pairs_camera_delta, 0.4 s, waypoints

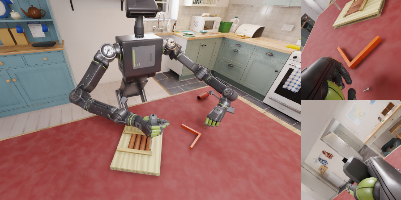R 68 96 618, 98 -12 15, 19 51 -84, 0, tips 15 51 122, 16 61 124, 6 43 78, -10 38 74, -22 36 71. L 370 159 886, -4 83 56, 77 -34 55, 1, tips 17 -35 106, 19 -59 107, 6 -43 74, -10 -40 66, -21 -39 60. Base. Camera 681, 3 -81 -58

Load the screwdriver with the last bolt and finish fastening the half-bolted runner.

R: position x=+0 y=-1 z=+0 rotation rx=-0.1 ry=-0.2 rz=+0.2 grip=+1 thumb thumb_x=+2 thumb_y=+13 thumb_z=-6 index index_x=+2 index_y=-11 index_z=-4 middle middle_x=+0 middle_y=+0 middle_z=-5 ring ring_x=+0 ring_y=+2 ring_z=-8 little little_x=+1 little_y=+3 little_z=-11 | L: position x=+1 y=+13 z=+10 rotation rx=+1.1 ry=+7.6 rz=+4.5 thumb thumb_x=+0 thumb_y=-1 thumb_z=+0 index index_x=+0 index_y=+0 index_z=+0 middle middle_x=+0 middle_y=+0 middle_z=+0 ring ring_x=+0 ring_y=+0 ring_z=+0 little little_x=+0 little_y=+0 little_z=+0 | base forward=+0 left=+0 turn_left=+0.0
